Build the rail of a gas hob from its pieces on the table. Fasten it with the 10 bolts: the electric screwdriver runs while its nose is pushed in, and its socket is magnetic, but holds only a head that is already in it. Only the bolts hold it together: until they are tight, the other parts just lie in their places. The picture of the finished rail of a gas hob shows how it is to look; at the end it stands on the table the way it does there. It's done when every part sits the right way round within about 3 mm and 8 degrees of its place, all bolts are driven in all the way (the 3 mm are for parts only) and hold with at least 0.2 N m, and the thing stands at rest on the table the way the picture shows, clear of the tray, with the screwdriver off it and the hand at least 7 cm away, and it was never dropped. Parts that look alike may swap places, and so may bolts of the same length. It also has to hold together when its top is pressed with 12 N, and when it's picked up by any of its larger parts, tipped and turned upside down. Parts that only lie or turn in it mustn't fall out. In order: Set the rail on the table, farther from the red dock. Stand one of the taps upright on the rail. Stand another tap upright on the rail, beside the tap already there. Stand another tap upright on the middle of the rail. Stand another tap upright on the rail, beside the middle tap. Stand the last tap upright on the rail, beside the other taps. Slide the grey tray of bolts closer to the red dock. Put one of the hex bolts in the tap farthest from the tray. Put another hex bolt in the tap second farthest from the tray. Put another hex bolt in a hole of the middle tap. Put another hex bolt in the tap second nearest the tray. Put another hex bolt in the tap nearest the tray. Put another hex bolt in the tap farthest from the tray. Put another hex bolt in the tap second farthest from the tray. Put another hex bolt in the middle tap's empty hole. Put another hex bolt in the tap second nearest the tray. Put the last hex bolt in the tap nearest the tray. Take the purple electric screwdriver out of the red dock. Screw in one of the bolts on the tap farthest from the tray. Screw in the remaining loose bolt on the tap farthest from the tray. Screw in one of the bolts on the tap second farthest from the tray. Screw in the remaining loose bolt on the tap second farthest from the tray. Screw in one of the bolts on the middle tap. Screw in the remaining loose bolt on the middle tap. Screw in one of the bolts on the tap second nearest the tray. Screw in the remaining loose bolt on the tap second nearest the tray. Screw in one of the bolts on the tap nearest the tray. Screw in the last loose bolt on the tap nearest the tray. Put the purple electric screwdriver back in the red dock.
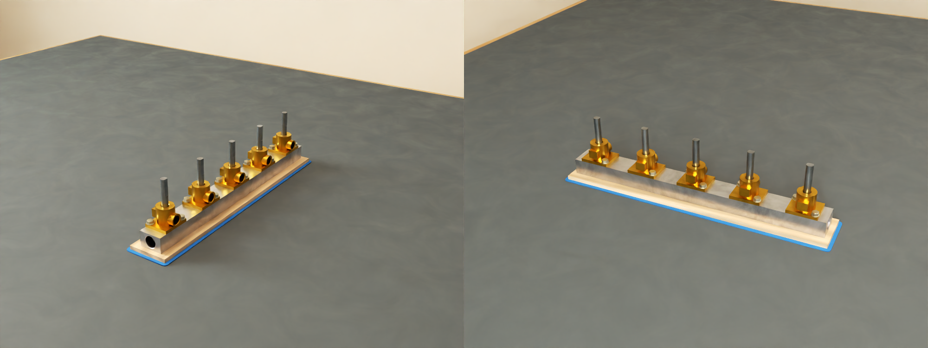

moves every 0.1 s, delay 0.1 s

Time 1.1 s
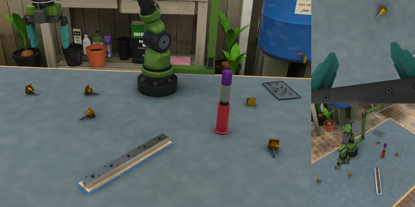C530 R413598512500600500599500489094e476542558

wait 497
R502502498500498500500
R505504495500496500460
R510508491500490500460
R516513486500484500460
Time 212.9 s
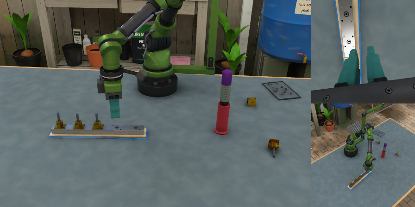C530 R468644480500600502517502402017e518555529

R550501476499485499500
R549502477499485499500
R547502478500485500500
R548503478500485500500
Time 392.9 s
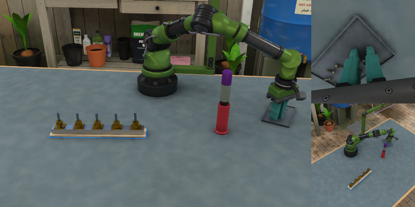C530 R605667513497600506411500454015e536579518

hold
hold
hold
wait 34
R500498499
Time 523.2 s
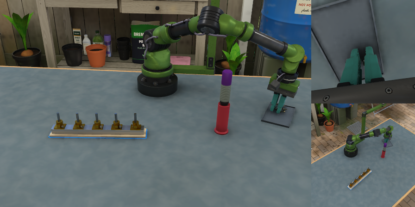C530 R608667524491599506416489553012e541580520

hold
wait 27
R500499500
R500497500
R500493498
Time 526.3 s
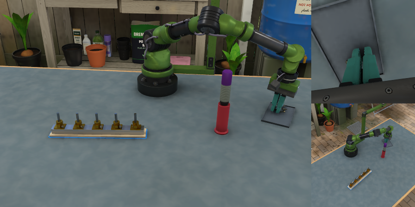C530 R608667524491599506416489553008e541580520

R499489495499501501500
R495485488498504503500
R490481480497507505500
R484479473495509508500
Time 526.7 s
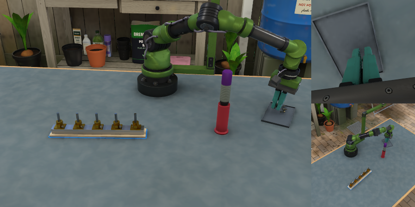C530 R607661521488599504418488556008e541578521

R477480467493512510500
R470481462492514511500e495492502
R465481460492515513500
R462483461492515514500
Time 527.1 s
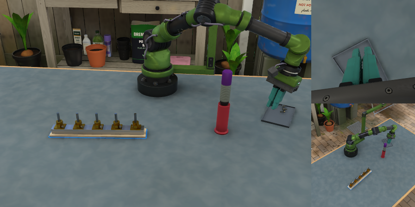C530 R596653506474597498432484572008e539574523

R459487463492516514500
R457491466492516514500
R455493468493515514500
R453494471494515514500
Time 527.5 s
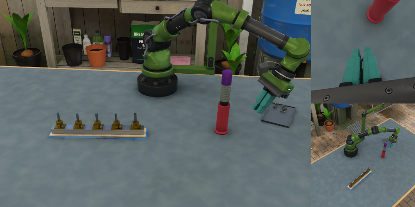C530 R578647491454589496455481587008e537572523

R451494474495515515500
R450494478495515515500e494504493
R449496480496515515500
R447497483497515515500
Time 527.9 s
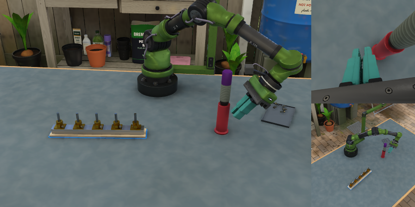C530 R557645480436577502480481596008e535572521

R446498486497515516500
R444499490498515516500
R442500493499514515500
R443501496500514515500e487507488
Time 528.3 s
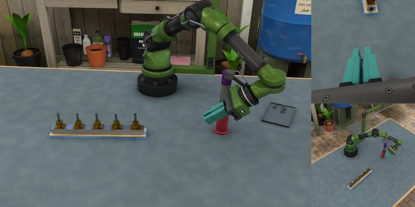C530 R533644474422561516507483598008e532574518

R445502500501515516500
R446504504501515516500
R449504508502514515500
R453505511503513514500
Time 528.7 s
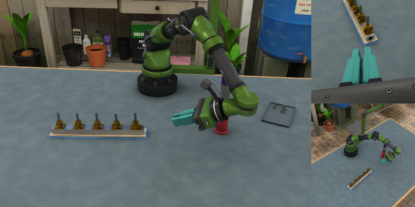C530 R509645475416542534531486594008e527578513

R456506513503513513500
R461508515503511511500
R466509516504508508500e484508491
R474510516503506505500
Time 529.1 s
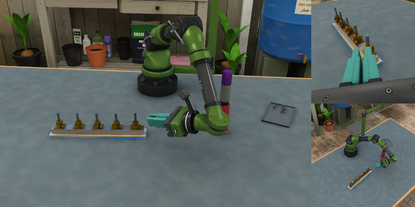C530 R491648481417525551550489586008e523583509

R482511514502504503500
R490511511502502501500
R495509508501501500500
R498506504
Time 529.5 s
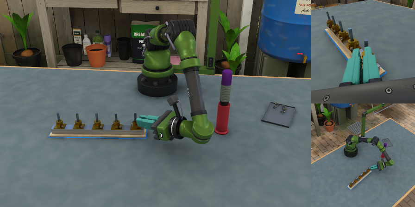C530 R484653487419519556555488583008e517585506

R498505502
R499503502
hold
R500500500
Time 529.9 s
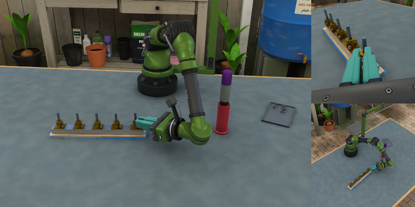C530 R483655488419520556555488583008e516585506

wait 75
R500501500
R500502500
R500502500
R500502500
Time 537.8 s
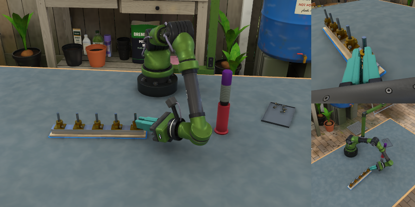C530 R483655488419520556555488583008e516586505

hold
R499501501
hold
R498501501
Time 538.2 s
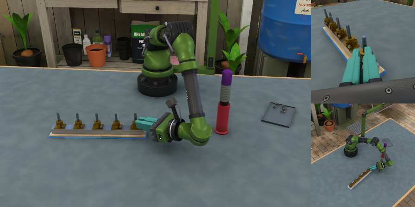C530 R483655488419520556555488583008e516586505

hold
R499502500
hold
R500502500500500500500
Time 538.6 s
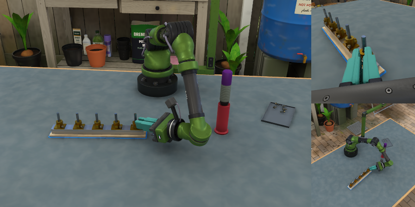C530 R483656488420520556555488583008e516586505

hold
R500502500
hold
hold
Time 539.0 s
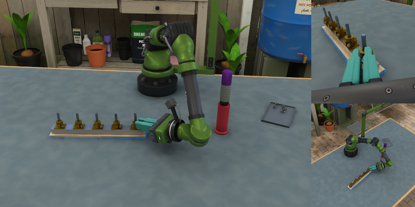C530 R483656488420520556555488583008e516586505

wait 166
R500500500500500500514
R500500500500500500504
R500499500
R501497499
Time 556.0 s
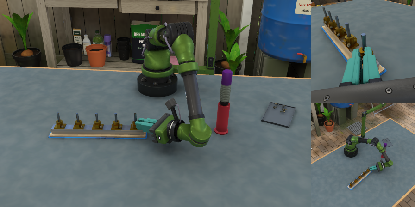C530 R483656488420520556555488583013e516587505

R503494497
R505491494499499499500
R509489489499498498503
R515487484498496496500
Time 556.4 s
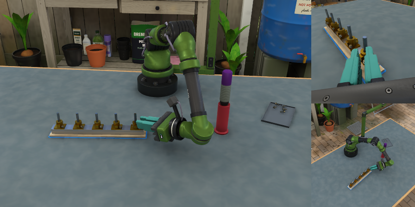C530 R484654486419521555554488583012e517585506

R523486480496494494500
R531485479495492491500
R539485480495490489500e510487510
R545486483495489488500
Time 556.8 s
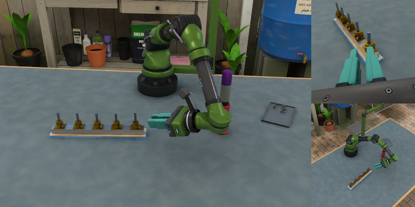C530 R496647478417533546544488589015e522582509

R550487487494488488500
R554490491494488488500
R555492495495488487500
R554493498496488487500
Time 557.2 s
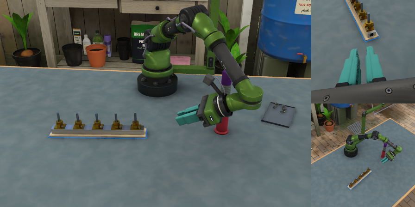C530 R518642472418551527526489596015e527577514

R552494501497488487500e507492509
R553495505498488486500
R553497510498489486500
R552499514499489486500
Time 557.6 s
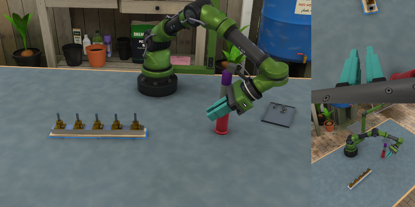C530 R541640474427568511506490599015e531573518

R551500518500489486500
R552501523501488486500
R551503527502488486500
R549504529502489487500e504497505
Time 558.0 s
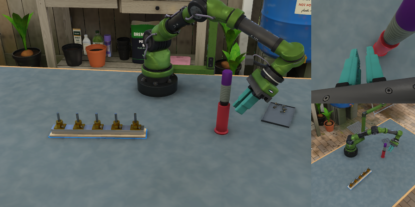C530 R563640483442581500486491599015e535570523

R547506531503489487500
R546508534504489486500
R544511536505489486500
R540513537505489487500
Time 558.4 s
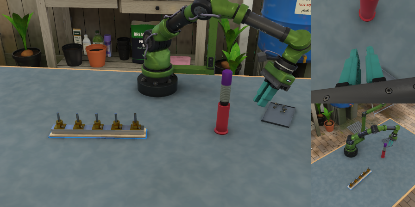C530 R584643497459591495468491594015e537569525

R536516538506489488500
R534519539507489488500
R529523540507489488500e502509494
R523525538507490489500
